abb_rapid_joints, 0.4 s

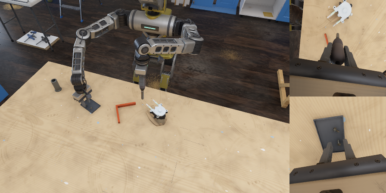R joints 88 31 -113 55 -77 69 125, 573 -276 40, 0 0 -100, 97 -23 0, 30. L joints 106 18 -86 67 -80 104 -31, 523 95 310, 1 0 -100, 99 16 1, 32. Torso joints 369. Base. Camera 1172 332 1002, -61 -21 -76, -32 95 -1
T_ROB_R: MoveAbsJ [87.9,31.3,-112.7,55.4,-77.5,69.5,125.4], vmax, fine, tool0;
T_ROB_R: g_MoveTo 30.2;
T_ROB_L: MoveAbsJ [106.0,18.2,-85.7,66.6,-80.1,103.9,-30.8], vmax, fine, tool0;
T_ROB_L: g_MoveTo 32.0;
Set_torso [368.6];
Set_base [0.0,0.0,0.0];

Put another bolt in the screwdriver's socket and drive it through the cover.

T_ROB_R: MoveAbsJ [85.5,29.7,-112.7,52.7,-77.5,67.9,126.0], vmax, fine, tool0;
T_ROB_R: g_MoveTo 11.8;
T_ROB_L: MoveAbsJ [106.1,18.3,-85.6,66.7,-80.0,103.9,-30.7], vmax, fine, tool0;
T_ROB_L: g_MoveTo 22.0;
